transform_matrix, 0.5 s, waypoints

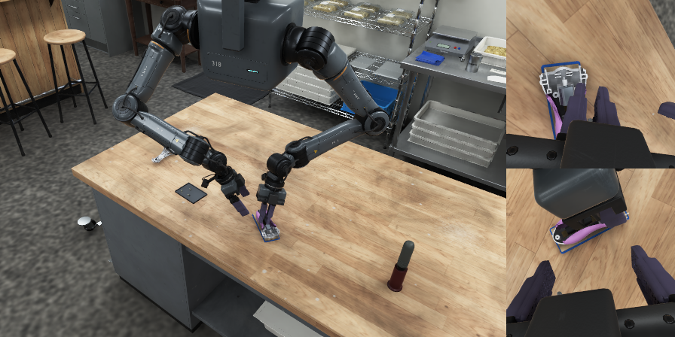R 234 106 120, -21 45 -87, 91 42 0, 94. L 240 188 76, 40 -6 -92, 44 -87 24, 14. Base. Camera 1221 581 1077, -73 -33 -59, -42 91 2
right matrix: -0.367 0.906 -0.209 0.234 0.786 0.422 0.452 0.106 0.498 0.002 -0.867 0.120; gripper: 0.094
left matrix: 0.808 0.437 0.396 0.240 0.497 -0.866 -0.058 0.188 0.318 0.244 -0.916 0.076; gripper: 0.014
base: 0.000 0.000 0.000

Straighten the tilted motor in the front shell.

right matrix: -0.367 0.906 -0.209 0.234 0.786 0.422 0.452 0.106 0.498 0.001 -0.867 0.120
left matrix: 0.731 0.682 -0.001 0.244 0.682 -0.731 0.002 0.220 0.001 -0.002 -1.000 0.068; gripper: 0.030
